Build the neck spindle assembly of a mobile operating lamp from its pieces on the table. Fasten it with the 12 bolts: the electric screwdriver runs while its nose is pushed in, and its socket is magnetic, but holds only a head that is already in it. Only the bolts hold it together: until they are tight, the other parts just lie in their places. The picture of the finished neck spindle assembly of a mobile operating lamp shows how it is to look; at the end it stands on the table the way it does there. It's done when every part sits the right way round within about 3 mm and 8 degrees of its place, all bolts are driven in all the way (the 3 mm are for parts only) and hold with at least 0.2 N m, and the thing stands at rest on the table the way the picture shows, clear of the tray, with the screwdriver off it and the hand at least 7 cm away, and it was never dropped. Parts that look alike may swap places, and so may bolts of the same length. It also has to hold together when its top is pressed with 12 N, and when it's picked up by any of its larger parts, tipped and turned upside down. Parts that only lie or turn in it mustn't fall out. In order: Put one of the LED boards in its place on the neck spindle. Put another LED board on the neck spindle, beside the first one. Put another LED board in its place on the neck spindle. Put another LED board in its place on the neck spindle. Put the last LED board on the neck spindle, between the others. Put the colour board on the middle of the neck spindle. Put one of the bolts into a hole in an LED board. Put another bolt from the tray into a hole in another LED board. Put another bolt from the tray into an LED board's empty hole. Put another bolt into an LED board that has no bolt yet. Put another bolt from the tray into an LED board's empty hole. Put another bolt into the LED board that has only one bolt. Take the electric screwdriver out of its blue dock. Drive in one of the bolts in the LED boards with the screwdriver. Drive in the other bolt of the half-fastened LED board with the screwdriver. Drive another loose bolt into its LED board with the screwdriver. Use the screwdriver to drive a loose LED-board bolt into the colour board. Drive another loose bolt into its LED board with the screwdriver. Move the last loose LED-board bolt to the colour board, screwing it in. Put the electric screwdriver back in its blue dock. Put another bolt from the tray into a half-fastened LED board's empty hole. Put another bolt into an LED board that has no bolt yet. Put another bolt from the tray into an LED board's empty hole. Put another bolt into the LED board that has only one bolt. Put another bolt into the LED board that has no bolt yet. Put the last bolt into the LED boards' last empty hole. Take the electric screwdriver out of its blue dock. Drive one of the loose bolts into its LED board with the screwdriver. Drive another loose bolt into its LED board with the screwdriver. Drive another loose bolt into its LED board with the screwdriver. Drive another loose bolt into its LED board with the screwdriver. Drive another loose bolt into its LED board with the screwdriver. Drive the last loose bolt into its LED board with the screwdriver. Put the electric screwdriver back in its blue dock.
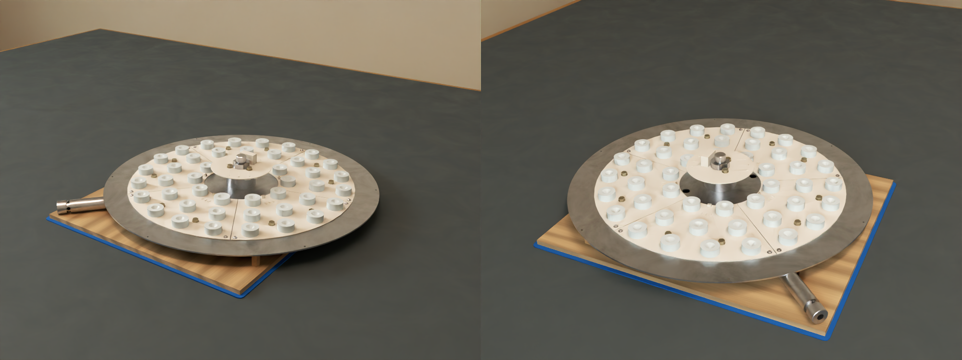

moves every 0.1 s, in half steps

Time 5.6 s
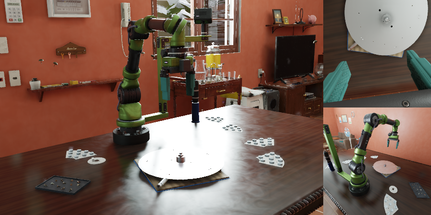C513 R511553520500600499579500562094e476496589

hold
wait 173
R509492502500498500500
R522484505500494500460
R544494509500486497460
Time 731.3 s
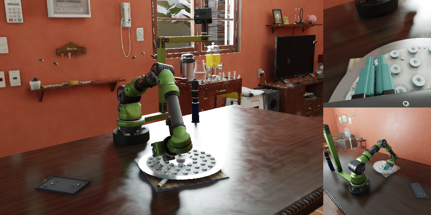C513 R490609547461541582590500543006e498537558

R500506500
R500504500
R500502500
R500502500
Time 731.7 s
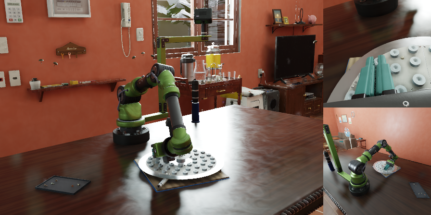C513 R490609547461541582590500543006e499537558

hold
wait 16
R500500503
R499498504
hold
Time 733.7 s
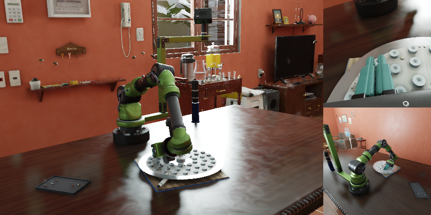C513 R490609547461541583590500543006e499537558

R498500503
Re508502503
hold
R502502501
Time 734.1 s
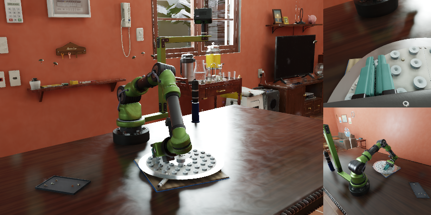C513 R490609548461541582590500543006e500537559

R503504500
R501504498
R498506499
R496506499500500500500
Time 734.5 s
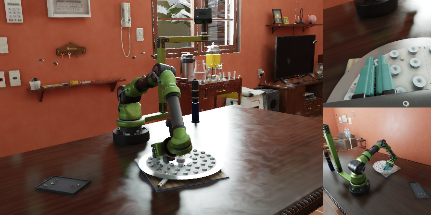C513 R490610547461540583590500543006e500538559

R497506500
R498508499
R500508500
R500498500500500500500
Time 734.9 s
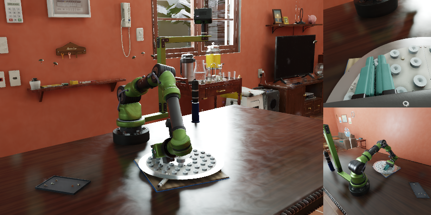C513 R490610547461540583590500543006e500538558

hold
hold
hold
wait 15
R498498499498498499500
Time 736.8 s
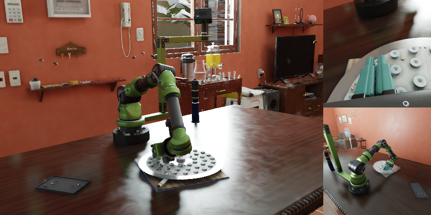C513 R490610547461540583590500543006e499538558

hold
R501500498497500500500
hold
R500502500500500500500
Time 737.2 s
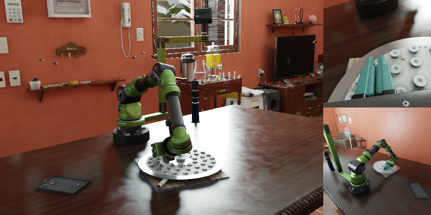C513 R490610547460541582590501543006e500537559

hold
R500504500
R500504500
R500504500
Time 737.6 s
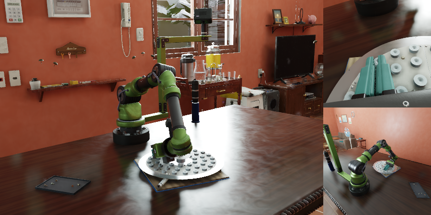C513 R490610547460541582590501543006e500538559

R500504500
R500504500
hold
R500500497
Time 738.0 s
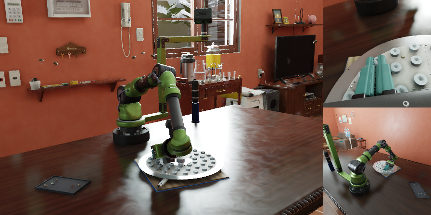C513 R490611547460541582590501543006e500538559

R501500498
R503500502
R500500503
R496498502
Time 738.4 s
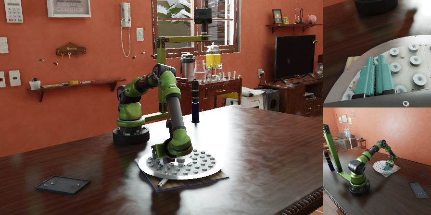C513 R490611547460541582590500543006e500538559

hold
R500500497
hold
R503502500
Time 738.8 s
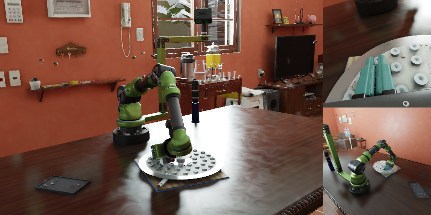C513 R490611547460541582590501543006e500538558

R503500502
R500500503
hold
R498502499
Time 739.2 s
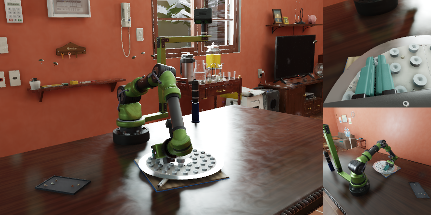C513 R490611547460541582590500543006e500538559

R500502497
hold
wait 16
R498502499500500500515
R498502499500500500506
